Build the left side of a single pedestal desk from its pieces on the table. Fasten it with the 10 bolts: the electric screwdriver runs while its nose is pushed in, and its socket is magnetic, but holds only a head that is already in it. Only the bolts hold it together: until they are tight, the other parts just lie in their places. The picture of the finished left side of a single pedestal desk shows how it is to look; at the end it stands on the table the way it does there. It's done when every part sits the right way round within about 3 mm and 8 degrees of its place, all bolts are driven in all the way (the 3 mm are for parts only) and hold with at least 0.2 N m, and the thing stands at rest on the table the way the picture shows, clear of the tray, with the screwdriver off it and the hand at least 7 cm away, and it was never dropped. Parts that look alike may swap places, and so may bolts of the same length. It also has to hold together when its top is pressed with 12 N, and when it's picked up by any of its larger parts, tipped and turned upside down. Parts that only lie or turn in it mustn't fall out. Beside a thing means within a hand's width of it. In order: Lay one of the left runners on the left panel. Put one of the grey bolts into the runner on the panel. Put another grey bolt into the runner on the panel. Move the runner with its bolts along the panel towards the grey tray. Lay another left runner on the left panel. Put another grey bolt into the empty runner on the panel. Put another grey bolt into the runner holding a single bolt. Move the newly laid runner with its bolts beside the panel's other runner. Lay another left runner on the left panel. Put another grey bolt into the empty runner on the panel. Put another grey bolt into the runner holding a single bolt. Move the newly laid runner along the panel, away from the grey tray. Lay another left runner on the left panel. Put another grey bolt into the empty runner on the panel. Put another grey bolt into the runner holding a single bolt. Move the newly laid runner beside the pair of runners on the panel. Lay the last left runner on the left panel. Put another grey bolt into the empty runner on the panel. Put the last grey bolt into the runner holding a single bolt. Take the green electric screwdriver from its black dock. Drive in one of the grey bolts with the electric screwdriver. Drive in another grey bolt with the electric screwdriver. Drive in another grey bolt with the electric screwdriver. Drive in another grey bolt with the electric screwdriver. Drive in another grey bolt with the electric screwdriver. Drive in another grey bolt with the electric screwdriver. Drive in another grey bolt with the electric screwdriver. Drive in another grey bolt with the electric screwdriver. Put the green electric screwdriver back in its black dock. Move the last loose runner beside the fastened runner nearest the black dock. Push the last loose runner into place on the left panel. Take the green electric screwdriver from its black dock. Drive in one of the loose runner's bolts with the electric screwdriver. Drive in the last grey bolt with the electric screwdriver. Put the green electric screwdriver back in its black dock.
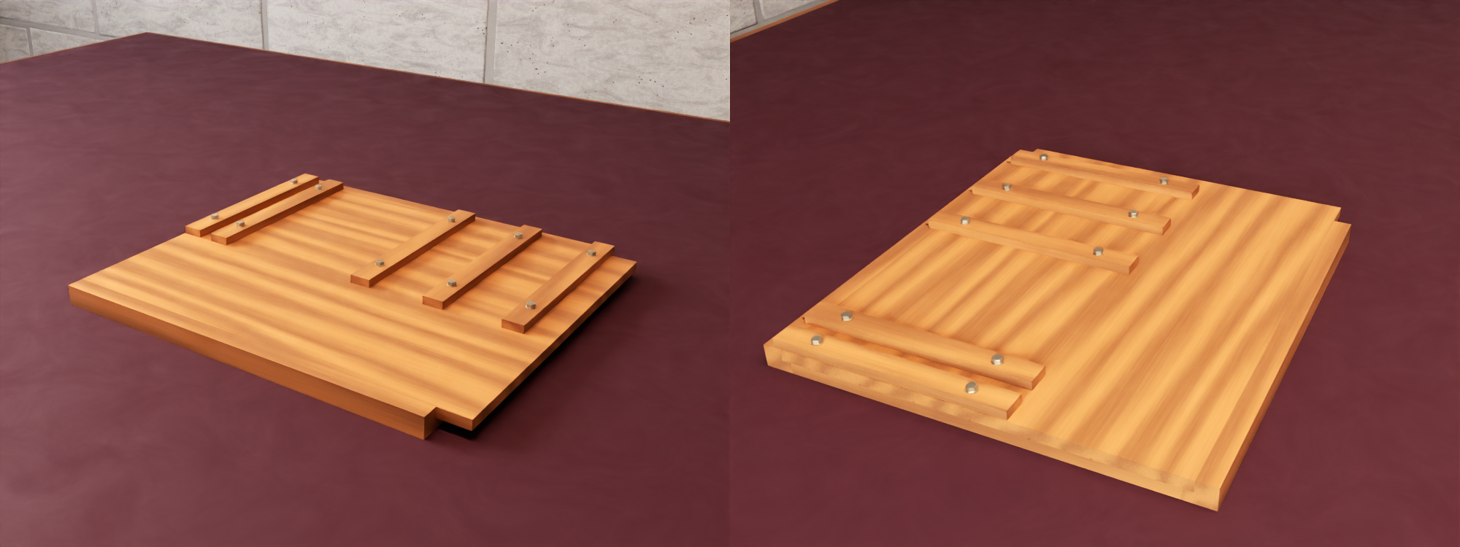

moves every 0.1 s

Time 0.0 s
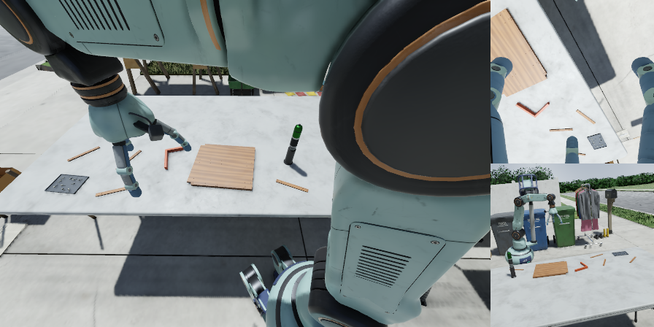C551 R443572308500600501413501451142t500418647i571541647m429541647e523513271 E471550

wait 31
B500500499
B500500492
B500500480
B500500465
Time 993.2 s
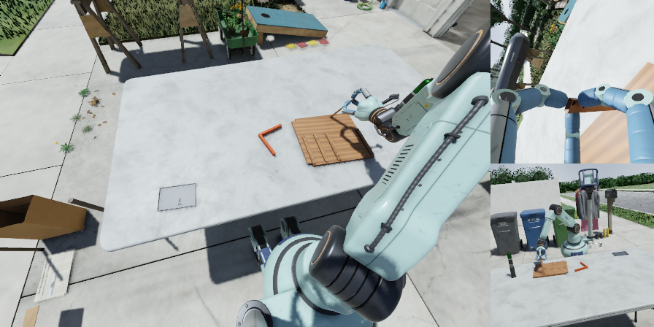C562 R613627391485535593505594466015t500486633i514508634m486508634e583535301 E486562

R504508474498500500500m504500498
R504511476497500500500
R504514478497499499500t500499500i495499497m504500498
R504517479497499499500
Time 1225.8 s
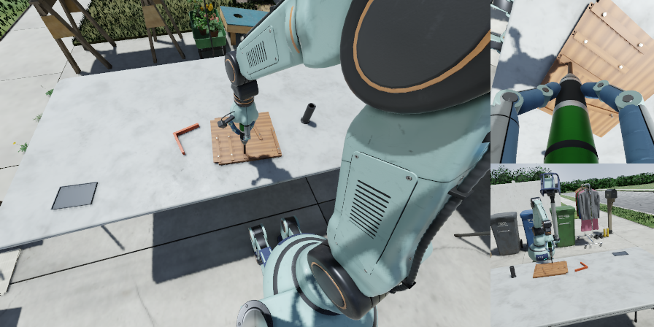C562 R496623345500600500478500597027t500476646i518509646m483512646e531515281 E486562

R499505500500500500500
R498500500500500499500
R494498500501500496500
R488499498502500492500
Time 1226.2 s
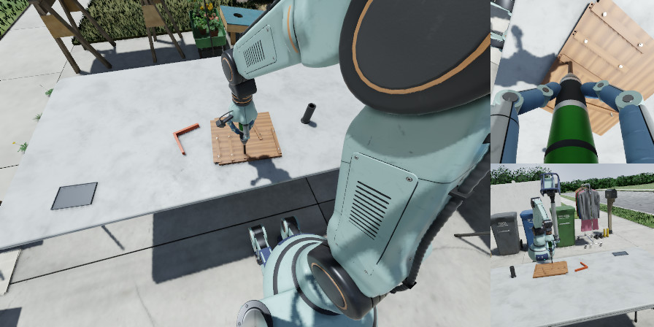C562 R495622345503600500477500597027t500476646i518509646m483512646e531515280 E486562

R484502496503500489500
R482503495503500488500
R482504496504500487500
R482504496504500487500
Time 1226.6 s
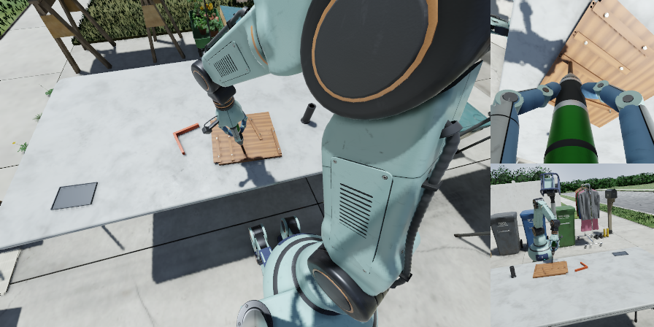C562 R488623343521598505477500597027t500476646i518509646m483512646e523518283 E486562

R482505496503500488500
R484505496503500488500
R487502497503500491500
R493497498502500495500
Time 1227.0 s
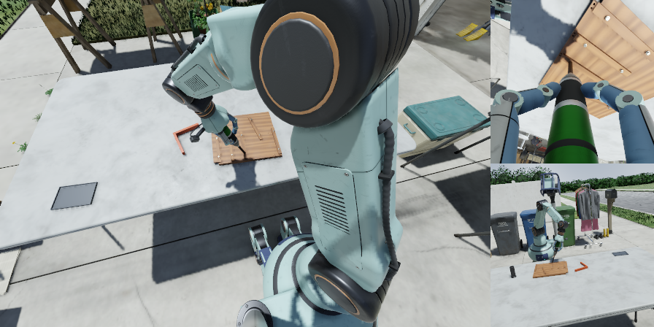C562 R482625342537592509477500597027t500476646i518509646m483512646e514523285 E486562

R499492500500500501500
R501489501498500508500
R503486502497500515500
R505484502496500521500
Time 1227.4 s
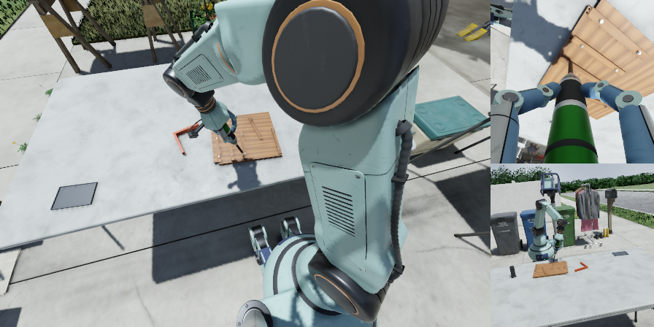C562 R482621342528596507477500597027t500476646i518509646m483512646e519520283 E486562

R506484503495500523500
R504486503496499520500
R502490502498499514500
R501494501499500506500
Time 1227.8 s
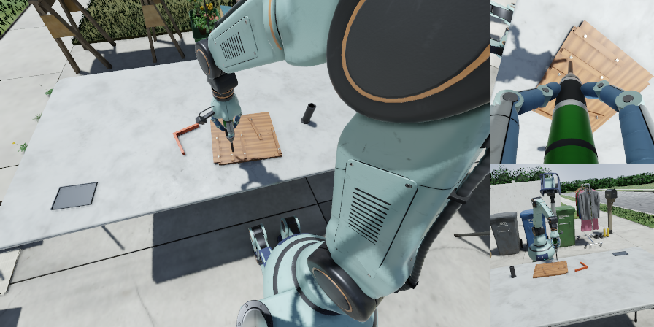C562 R482615343499600502477498597027t500476646i518509646m483512646e529514278 E486562

hold
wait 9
Rm532479475
hold
hold
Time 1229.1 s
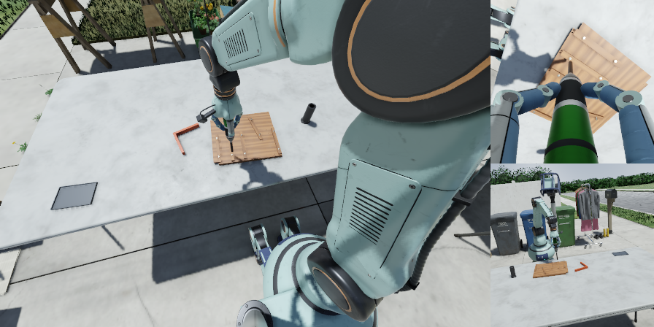C562 R483615343498600501477499597027t500476646i518509646m483512646e529514278 E486562

Rm532479474
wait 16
R500500500
R499503499
R499506498
R498509498
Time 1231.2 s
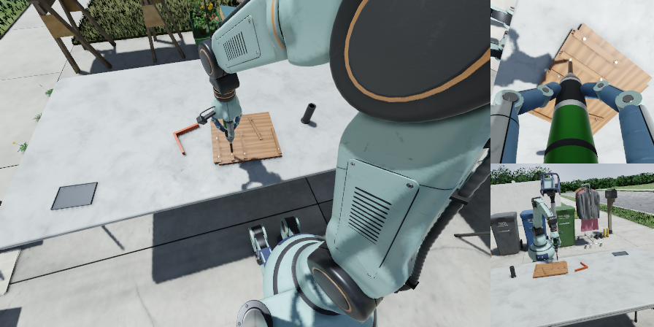C562 R482617342498600501477499597027t500476646i518509646m483512646e529515279 E486562

R498509499
R499506499
R500504500
R500503500
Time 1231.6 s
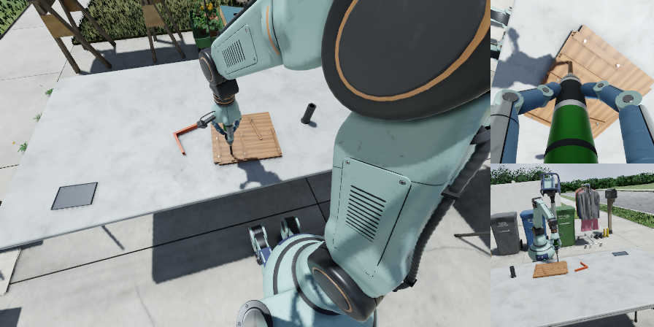C562 R482620342498600501477499597027t500476646i518509646m483512646e528515280 E486562

R500503500i466481474
R500504500
R501505500
R501506500
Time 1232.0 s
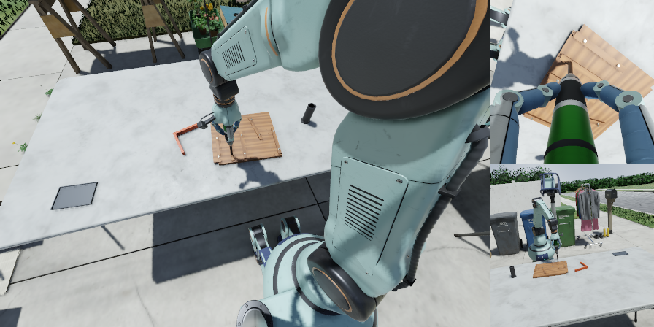C562 R482621342499600501477499597027t500476646i518509646m483512646e528516280 E486562

R500506500
R500507500
R500507500
R500507500
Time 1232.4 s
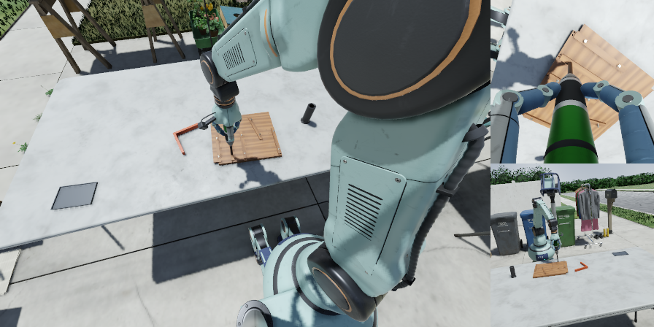C562 R482622342498600501477499597027t500476646i518509646m482512646e527516281 E486562

R500508500
hold
R500507500
R500508500
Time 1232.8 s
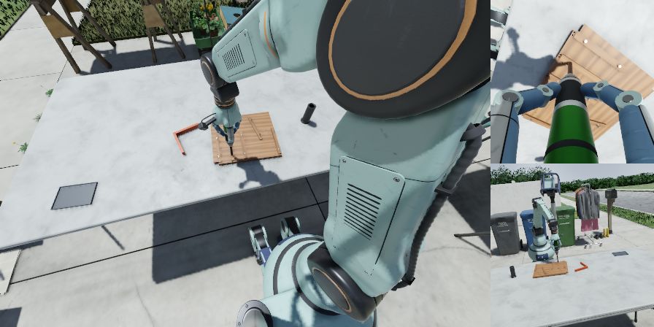C562 R482622342498600501477499597027t500476646i518509646m483512646e527516281 E486562

R500508500
R500509500
R500510500
hold
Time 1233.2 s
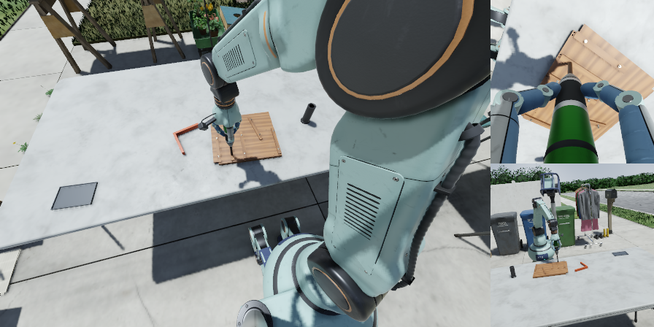C562 R482623343498600501477499597027t500476646i518509646m483512646e527516281 E486562

R500511500
hold
R500512500
R500513500
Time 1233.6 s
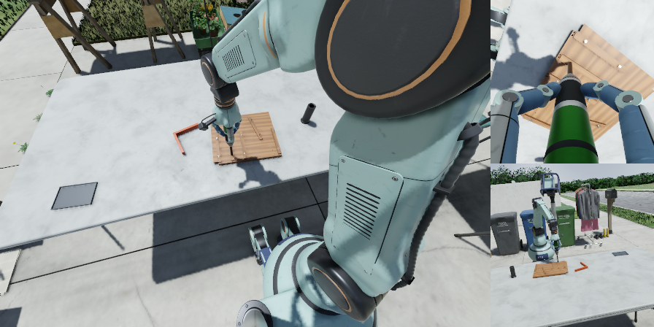C562 R482623343498600501477498597027t500476646i518509646m483512646e527516282 E486562

hold
R500514500
R500515500
hold
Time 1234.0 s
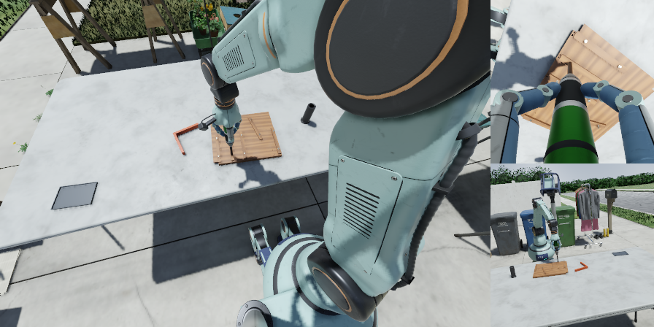C562 R481623343498600501477498597027t500476646i518509646m483512646e527516282 E486562

R500516500
Rm532479475
R500516500
hold
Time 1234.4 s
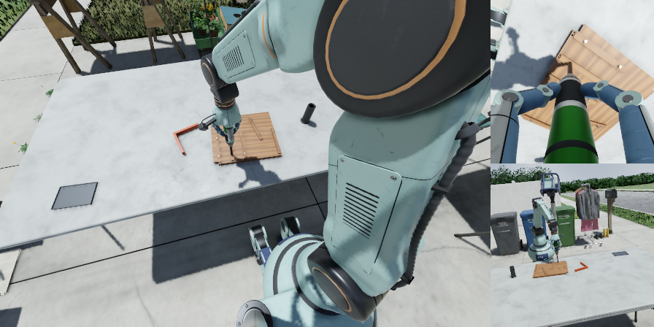C562 R481623343498600501477498597027t500476646i518509646m483512646e527516282 E486562

R500516500
hold
hold
hold
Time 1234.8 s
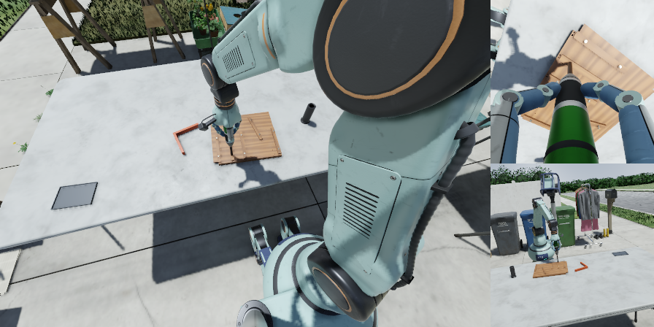C562 R481623343498600501477499597027t500476646i518509646m483512646e527516282 E486562

hold
hold
hold
hold
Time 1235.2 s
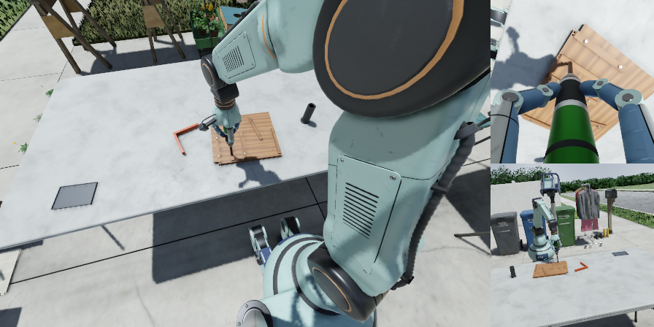C562 R482623343499600501477499597028t500476646i521506646m486514645e527516282 E486562

hold
hold
Rm531479475
hold
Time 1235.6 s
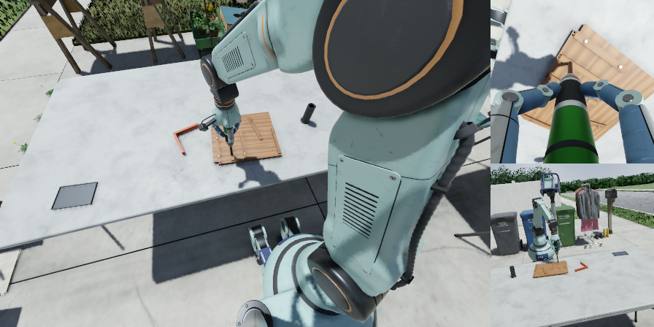C562 R481623343499600501477498597027t500476646i519508646m484513646e526516282 E486562

R500515500
hold
hold
hold
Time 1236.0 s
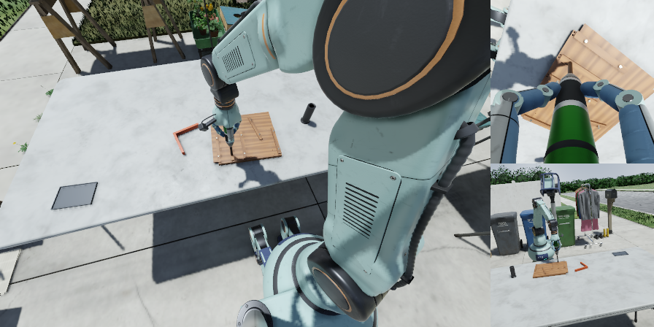C562 R482623343499600501477498597027t500476646i519508646m484513646e527516282 E486562

hold
hold
R500516500t500527485i468484477m528480478
Rt500513495i484492492m514490492
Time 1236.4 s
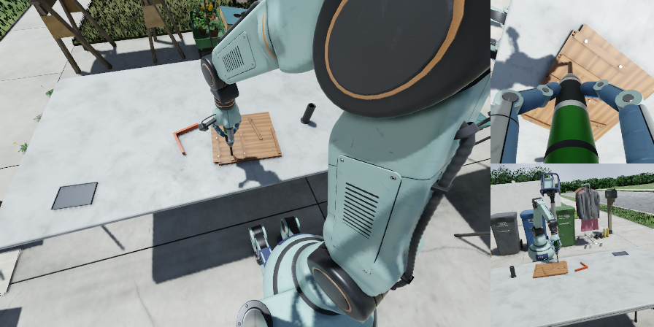C562 R482623343498600501477498597027t500476646i519508646m484513646e527516282 E486562

Rt500499500i500500501m500500501
Rt500498500i502501500m498501500
Rt500496500i504502500m497502500
Rt500494500i507505500m493503500
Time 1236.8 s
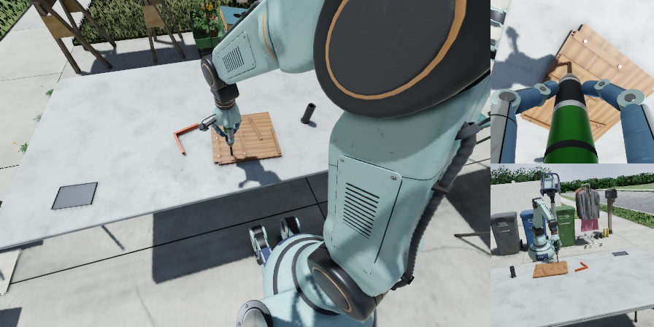C562 R481623343498600502477498597033t500473647i521510646m481514646e527516282 E486562

Rt500494500i507506500m492503500
Rt500498500i504504500m494501500
Rt500501500i501502500
hold
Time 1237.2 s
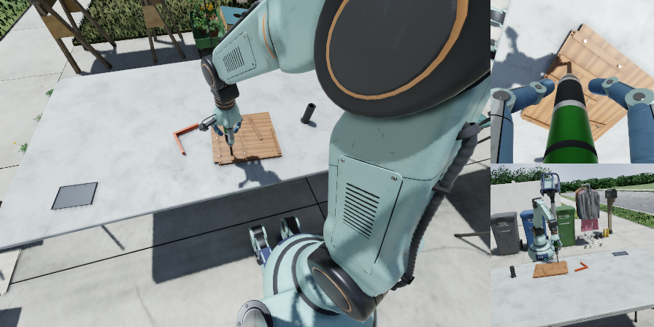C562 R481623343498600502477498597046t500468647i527515646m474516646e527516282 E486562

R501517499498500499500
hold
R501516499498500499500
hold
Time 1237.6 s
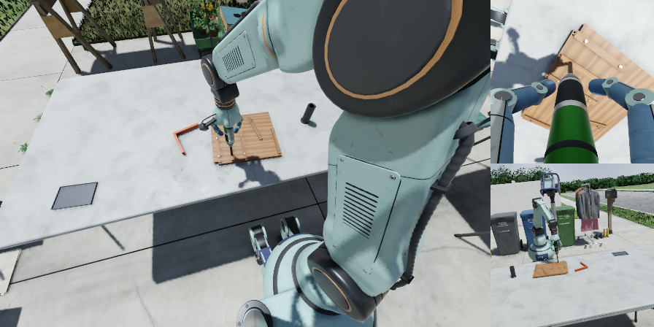C562 R482623343499600501477499597045t500469647i527515646m473516646e527517282 E486562

Rt500503500i498499500m501499500
R500516499499500499500t500505500i496498500m503497500
Rt500505500i496498500
Rt500505500i496498500m504498500
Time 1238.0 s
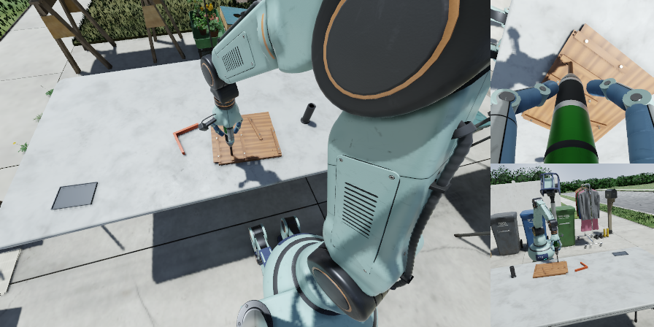C562 R482623343499600501477499597038t500474647i524513646m476514646e526517282 E486562

Rt500501500i496498500m504498500
Ri496498500m504498500
Ri496498500m504498500
Ri498499500m504498500
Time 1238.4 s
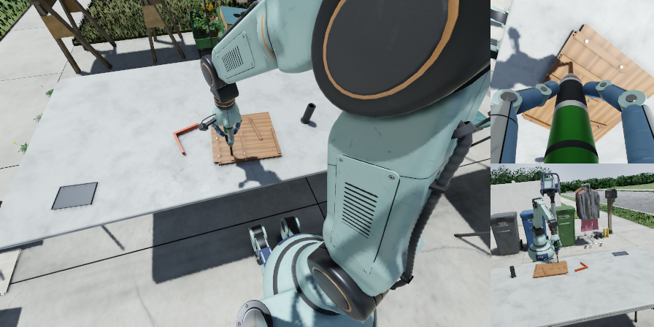C562 R482623343499600501477499597033t500474647i520511647m479512647e526517282 E486562

Rt500509497i491495496m509495496
Rt500520491i477487487m522487487
Rt500529484i467481475m532481476
Rt500529484i466481474m533481475
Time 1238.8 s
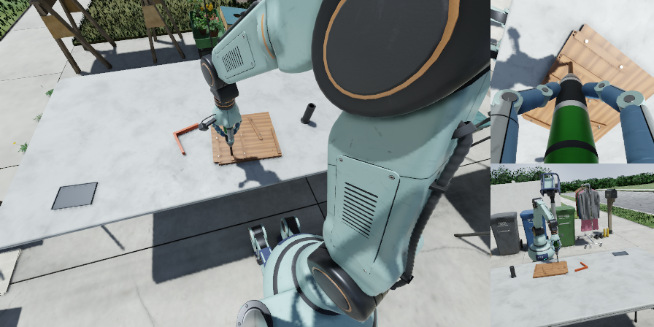C562 R482623343499600501477499597028t500476646i518510646m481511646e526517282 E486562

R501516499
hold
hold
hold
